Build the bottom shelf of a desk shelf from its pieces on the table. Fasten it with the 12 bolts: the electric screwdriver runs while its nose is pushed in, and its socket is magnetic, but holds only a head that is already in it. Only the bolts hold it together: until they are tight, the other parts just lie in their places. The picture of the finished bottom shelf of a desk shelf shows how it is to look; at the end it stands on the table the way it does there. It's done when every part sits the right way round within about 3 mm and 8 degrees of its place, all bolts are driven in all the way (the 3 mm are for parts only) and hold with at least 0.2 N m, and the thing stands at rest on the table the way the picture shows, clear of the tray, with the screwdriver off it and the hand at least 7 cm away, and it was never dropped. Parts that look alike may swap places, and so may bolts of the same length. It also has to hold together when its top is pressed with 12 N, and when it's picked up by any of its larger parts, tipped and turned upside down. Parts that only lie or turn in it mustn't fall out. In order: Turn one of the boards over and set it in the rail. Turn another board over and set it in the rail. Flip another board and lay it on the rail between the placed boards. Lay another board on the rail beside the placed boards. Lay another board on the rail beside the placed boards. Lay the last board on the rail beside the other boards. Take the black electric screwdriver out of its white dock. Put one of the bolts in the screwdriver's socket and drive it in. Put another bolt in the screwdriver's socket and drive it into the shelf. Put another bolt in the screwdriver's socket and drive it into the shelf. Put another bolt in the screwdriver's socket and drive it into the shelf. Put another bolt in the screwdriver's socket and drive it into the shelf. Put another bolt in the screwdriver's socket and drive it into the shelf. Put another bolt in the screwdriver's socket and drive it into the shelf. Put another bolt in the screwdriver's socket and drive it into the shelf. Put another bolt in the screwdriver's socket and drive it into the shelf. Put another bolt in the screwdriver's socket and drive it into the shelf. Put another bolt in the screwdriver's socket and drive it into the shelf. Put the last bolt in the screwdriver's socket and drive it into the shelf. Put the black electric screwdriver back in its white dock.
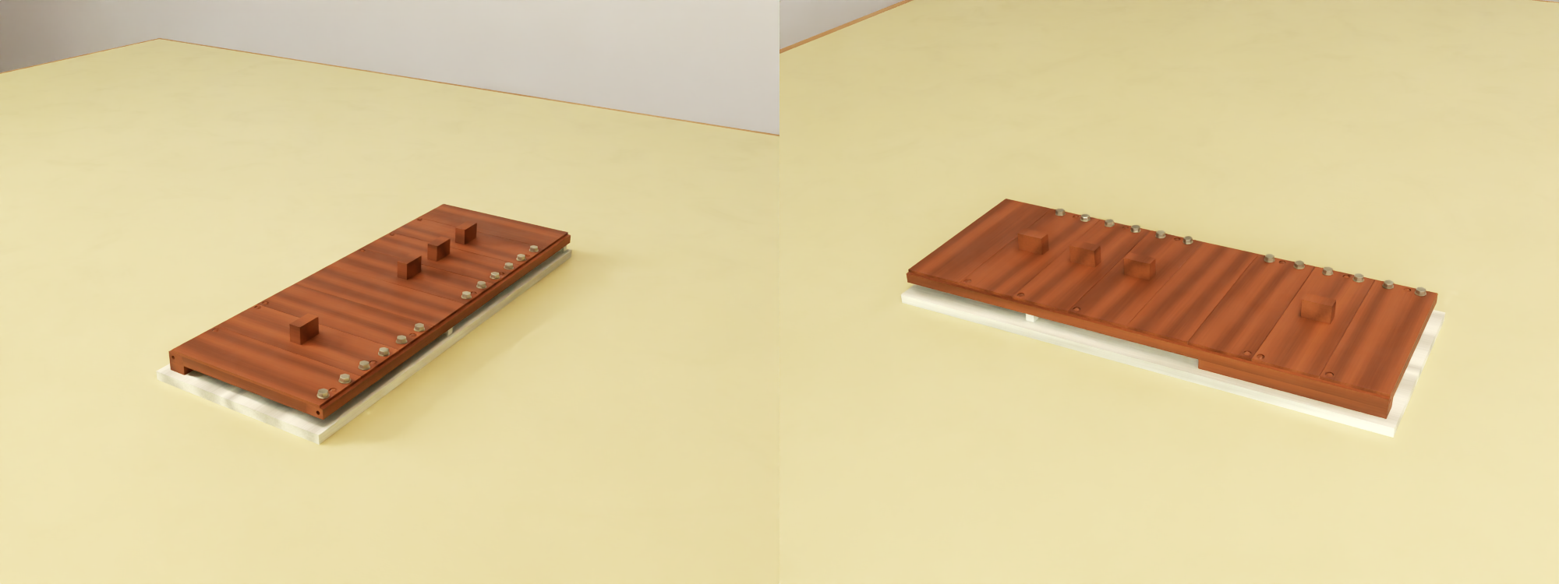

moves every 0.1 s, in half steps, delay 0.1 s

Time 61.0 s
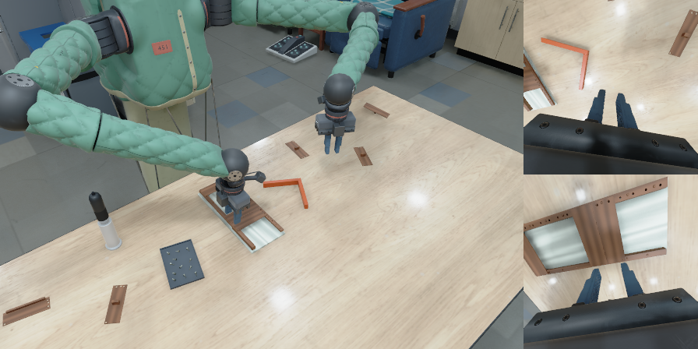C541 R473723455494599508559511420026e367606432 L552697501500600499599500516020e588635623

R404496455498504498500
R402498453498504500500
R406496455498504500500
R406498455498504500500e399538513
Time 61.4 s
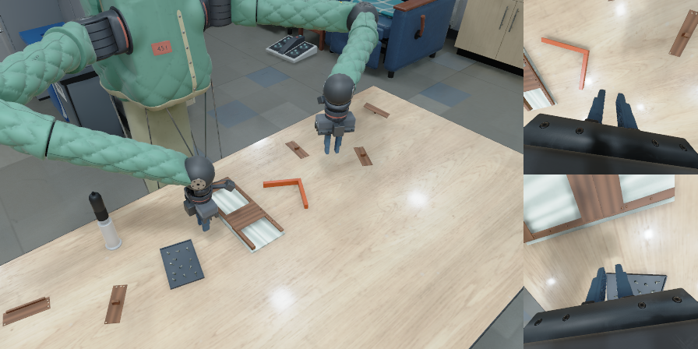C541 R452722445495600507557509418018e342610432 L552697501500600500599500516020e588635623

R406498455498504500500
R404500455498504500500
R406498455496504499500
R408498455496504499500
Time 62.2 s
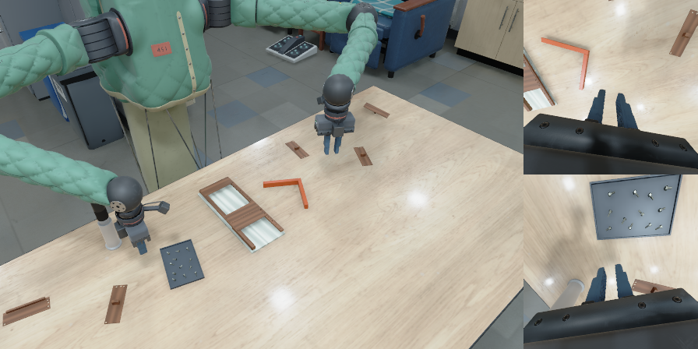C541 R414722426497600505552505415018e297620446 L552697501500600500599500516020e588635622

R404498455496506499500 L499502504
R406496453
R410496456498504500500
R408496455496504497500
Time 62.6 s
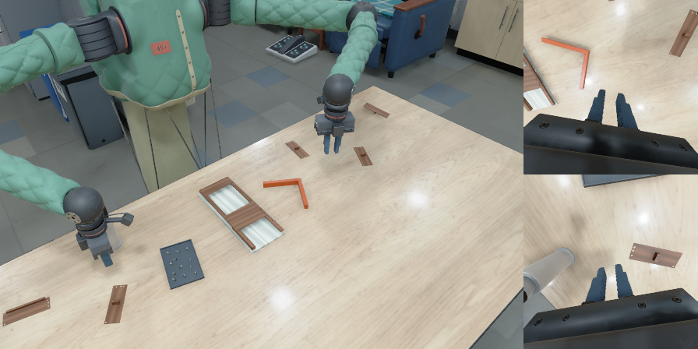C541 R391722414498600503549503413018e280624456 L552697501500600500599500516020e588634622

R406496455496504497500
R407496457498504500500
R405498457498504500500
R413502460498504500500
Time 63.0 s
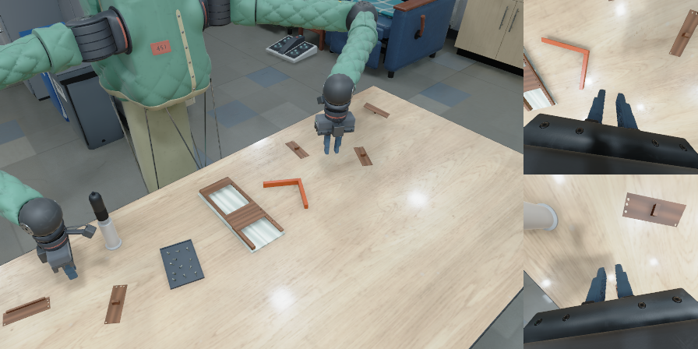C541 R370722404500600501546501411018e267627466 L552697501500600500599500516020e588634622

R423504462498504500500
R430508465498502500500
R441514473
R456520481
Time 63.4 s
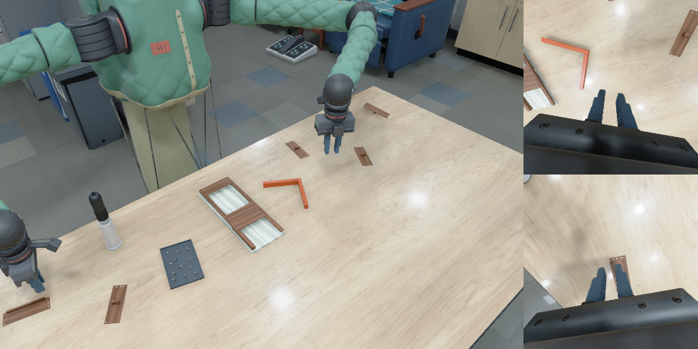C541 R355724397501600501544500410018e260629474 L552697501500600500599500516020e588635622

R471524490
R486526496
R496518501
R500508502
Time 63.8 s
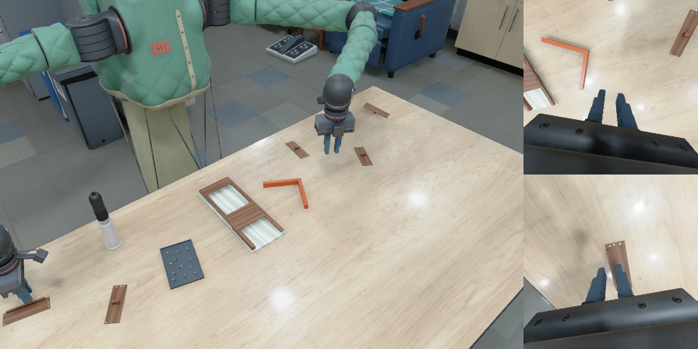C541 R346729393501600500544500410018e259630474 L552697501500600500599500516020e588635622

hold
hold
hold
hold
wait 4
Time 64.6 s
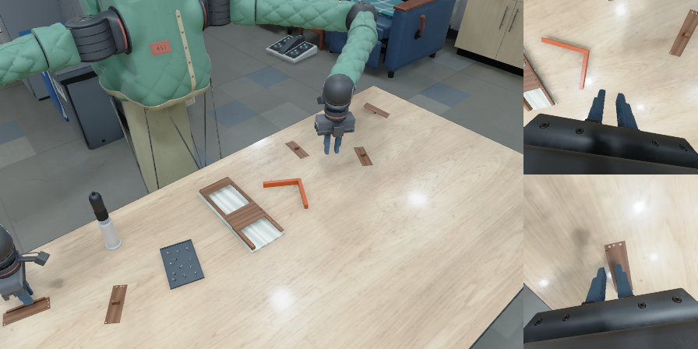C541 R346731393501600500544500410018e260630474 L552697501500600500599500516020e588635622

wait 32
R500502502
R500512502
R499516504
R499514504
R500508502498502500500
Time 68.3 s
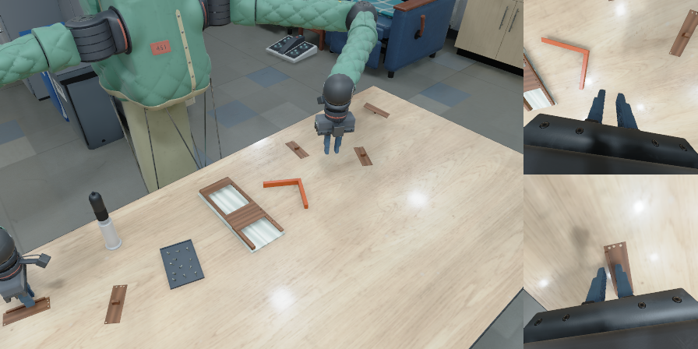C541 R346733393501600500544500410018e260630473 L552697501500600500599500516020e588635622

R500504502
R499502504500500500500
R499500504
hold
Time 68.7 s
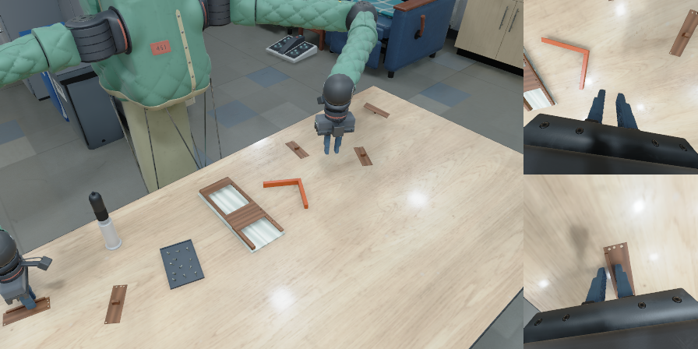C541 R346736393501600500543499410018e261630473 L552697501500600500599500516020e588635622

R500498502500500500482
hold
hold
hold
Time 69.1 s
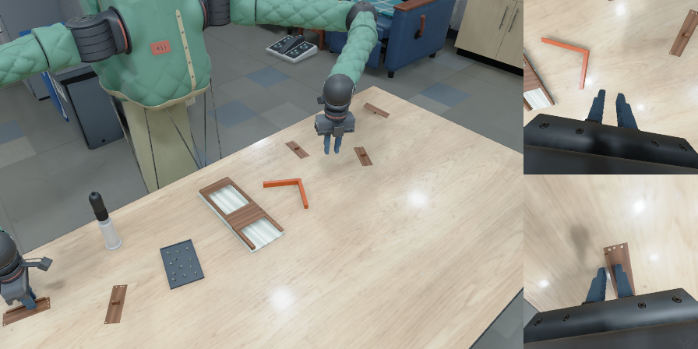C541 R346737393501600500544500410018e261630473 L552697501500600500599500516020e588635622

hold
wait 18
R502494502 L500498502500500500530
R502478502 L494492499
R499458504 L485484494
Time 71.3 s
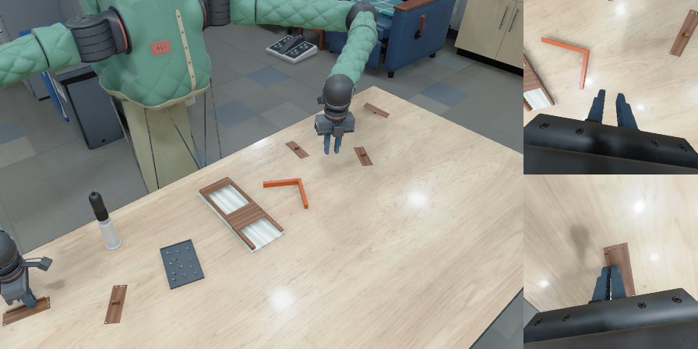C541 R346736393501600500544500410005e261630473 L552697501500600500599500516020e588635622

R499436504500502500500 L473476490
R501416504502506498500 L466472487500498500500
R505400505507516493500 L459468479497492504500
R509394505512528488500 L453464475493482509500
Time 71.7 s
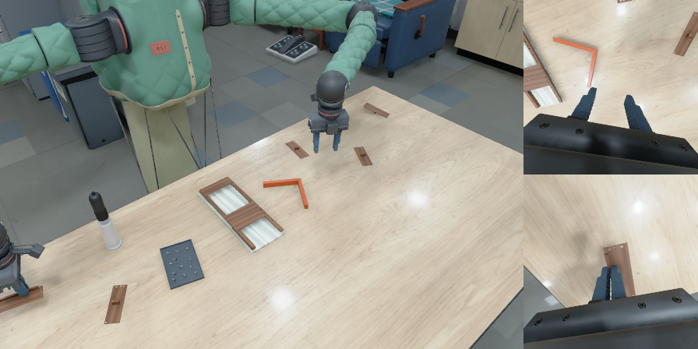C541 R346721393502600501540500408005e258630476 L546692497500600500599500517050e587633618

R519394509519538483500 L453462475490474515500
R526400514525548482500 L457466477489468519500
R537408520529552482500 L459468479489464521500
R549410526533554483500 L459468479488462523500
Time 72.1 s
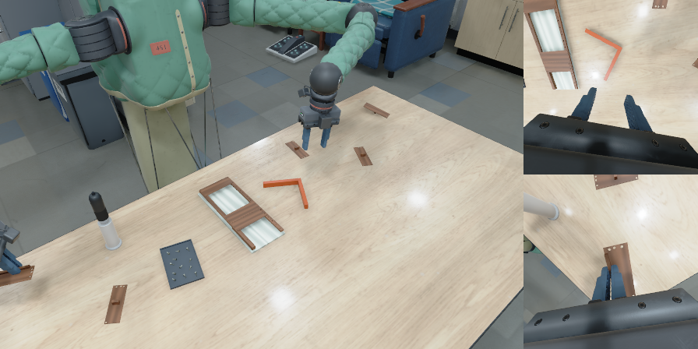C541 R351700395517598513511511401005e255629479 L536685492490599492592513536050e586634615

R556418531537552483500 L459468479490462525500
R564426534539550486500 L459468479492464525500e497512491
R571438535540550488500e522496473 L461468480492464525500
R577446538542548490500 L460468482494466527500e497512491
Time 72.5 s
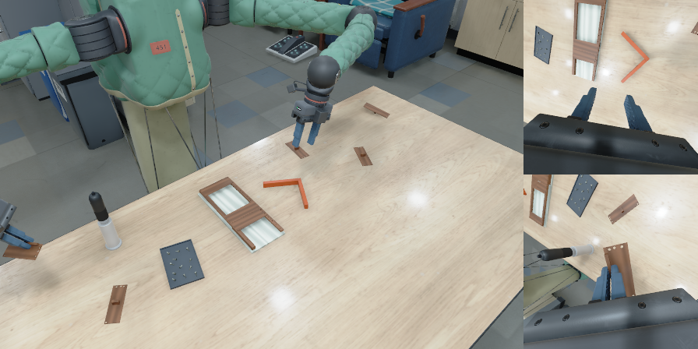C541 R361685400533591527480534408005e256627478 L528680487478596482578528556050e586636615

R582454543546546493500 L460470482495466530500
R586460544546542493500 L463466480495466530500
R588470544549542495500 L460470482497466530500
R589472542551540498500e533488467 L460466482499468530500
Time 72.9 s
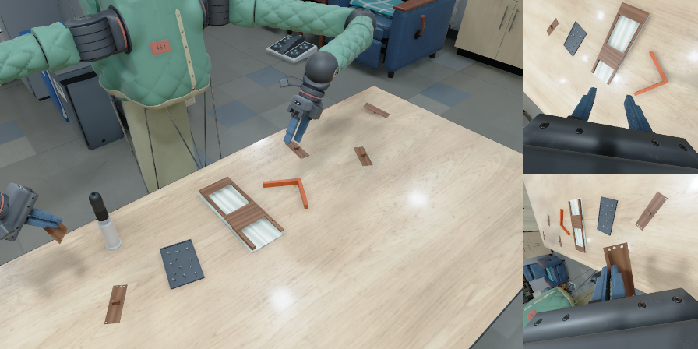C541 R381675409551575542453565441005e260626474 L518673482463588470549546574050e586638615

R589474542553536498500 L461466480499470532500
R588474544555536500500 L458466481501470533500
R584476543554532502500e540490464 L462468482503472533500
R585472541556528503500 L462464482503472535500
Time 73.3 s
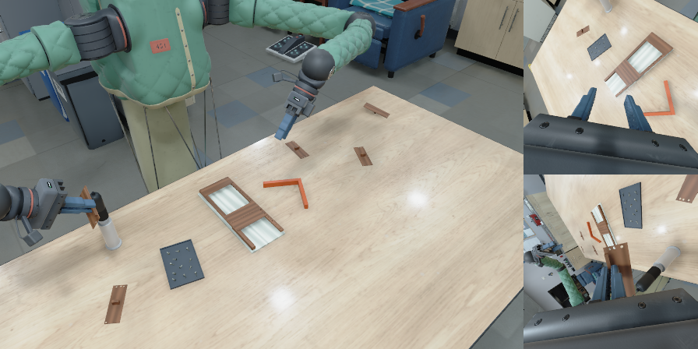C541 R400670418564556552442580485005e265625468 L509666477451578462519553583050e585641614

R587474542558524503500e549488459 L462466484503472535500
R585476541558522505500 L464468484505474535500e495532483
R587472542562520505500e553490458 L462464482504474537500
R585474539562516505500 L460470482506476537500e493532477
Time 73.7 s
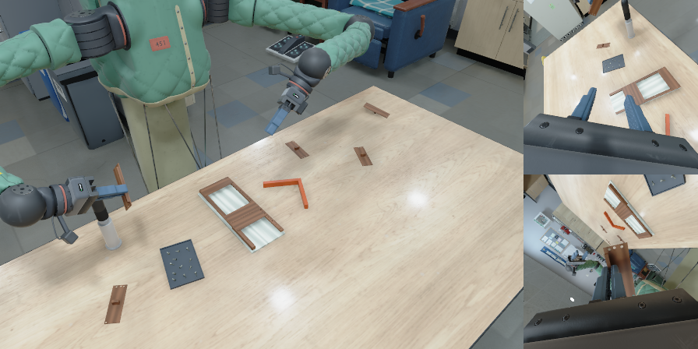C541 R418666426573534560441574530005e273623462 L501659473441566453488550586050e585643613

R587466540562512507500e564482453 L461458480506478537500
R582478543563510510500 L460472484508480540500e494534475
R585468541564506508500e572490454 L460462482508480540500
R583478541564502508500 L460474484510482540500e492538472
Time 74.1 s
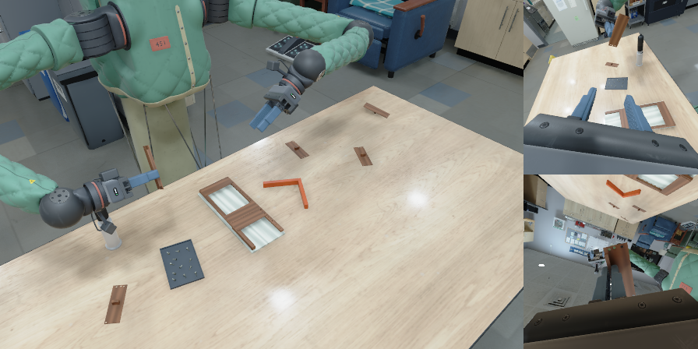C541 R435660433577512563441552562005e283622454 L494652468434553447464540584050e583647610

R585470541562498507500e582494452 L463462480510484540500
R581480541558496507500 L462476482512486540500e489540468
R577472538546496505500e579498460 L459466478510486540500
R569484537534496505500 L451480476510488538500e486538457
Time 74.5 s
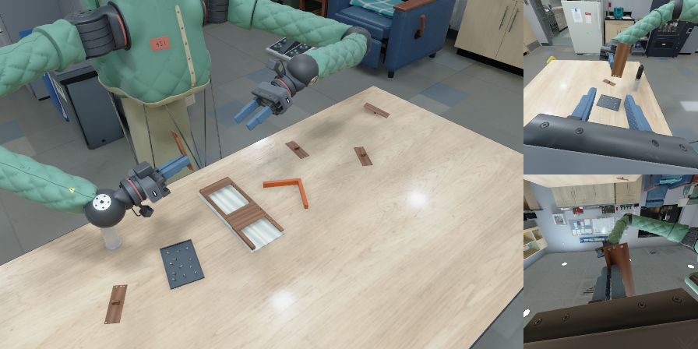C541 R455655442576484563438512578005e297622446 L485645463427535442444516581050e581651606

R560476529520498503500e565496472 L451472474506492529500
R547490525512498502500 L457488477505496519500e485522453
R537486520506500499500e549496481 L461482478
R526498514 L467500479502498502500e486512457
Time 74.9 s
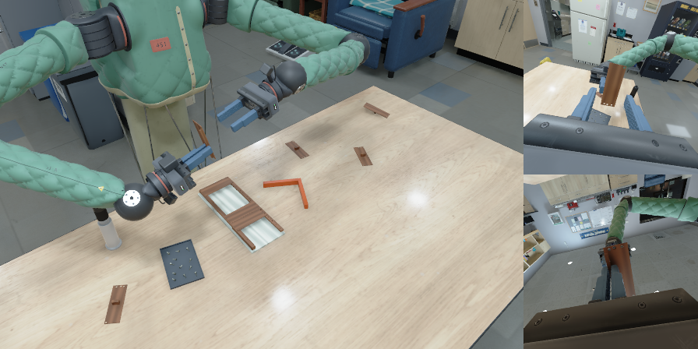C541 R467652447575477562436500577005e308623440 L475641457424524440438500579050e579654599

R517490511500500500500e530494488 L472494482
R505500507 L478510486
L481498489
L485508494
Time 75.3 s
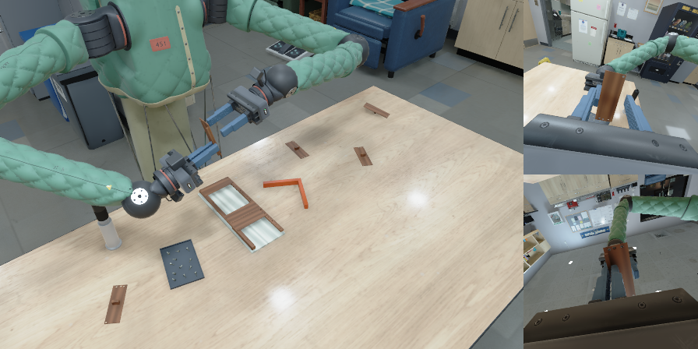C541 R470651448575476562437500577005e311622439 L469641453424524440438500578050e576652592

L494500497
hold
L499496504
L499496504
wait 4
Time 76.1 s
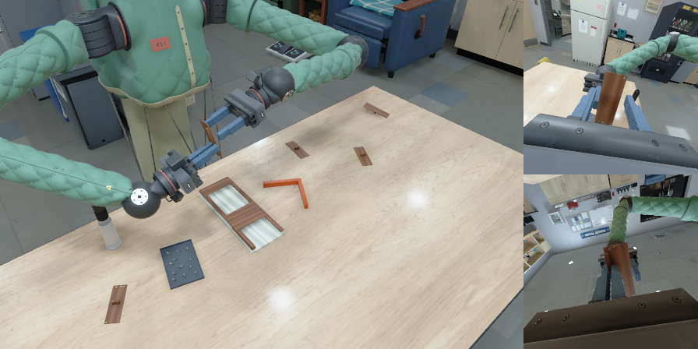C541 R470651448575476562437500577005e311622439 L468642452424524439438500578050e576652590

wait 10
L494500499
L487502494
L485502492
L487502494
hold
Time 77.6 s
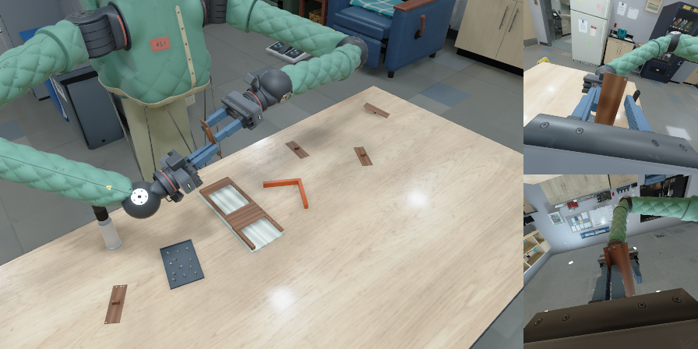C541 R470651448575476562437500577005e311622439 L466643450424524439438500578050e575653588

L500498502
L502496502500500500484
L499496504
hold
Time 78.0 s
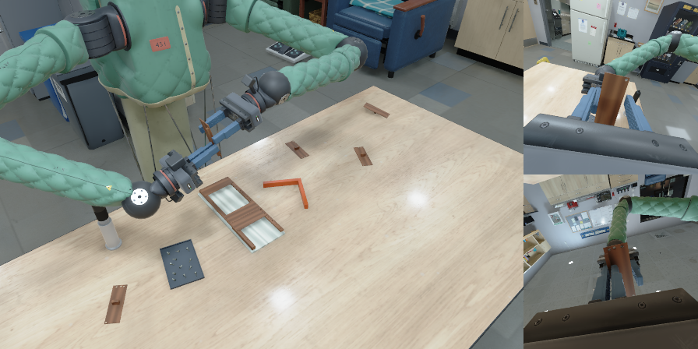C541 R470651448575476562437500577005e311622439 L465643449424524440438499578050e574653587

hold
hold
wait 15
R500496502500500500516
hold
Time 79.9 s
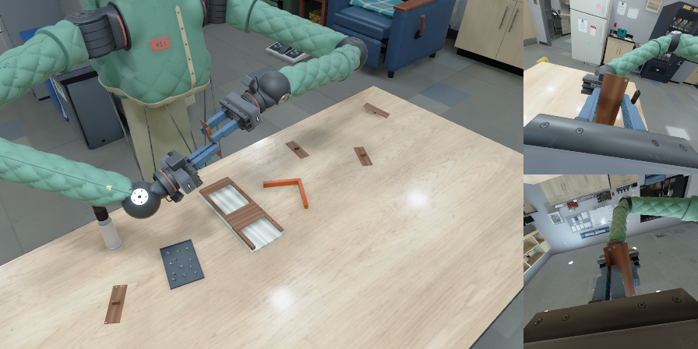C541 R470651448575476562437499577005e311622439 L465643449424524440438499578038e574653587

hold
hold
hold
R501498504
R492500497 L507494509
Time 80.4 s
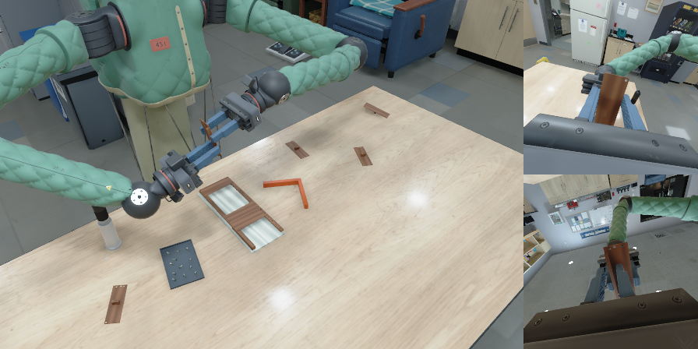C541 R470651448575476561437499577021e311622439 L465643449424524440438499578038e574653587

R480504487 L521490519
R465512474495500505500 L538498530503500496500
R457520465488500514500 L550516532505502493500
R457528461480500525500 L553546522513502484500
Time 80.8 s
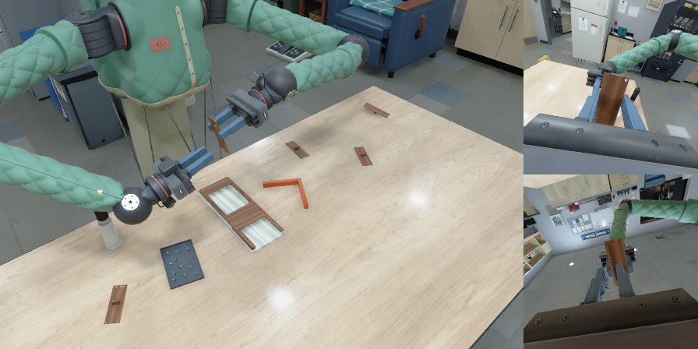C541 R465654444576480562437499577021e308622440 L471644453425526440438500578038e576653592

R463538462470500538500e491452507 L549580508523500471500
R469542465463500545500 L542600492530500462500e502446474
R471542465460498549500e504448503 L535606485533500458500
R471542465460498549500e508464499 L529604482535500455500
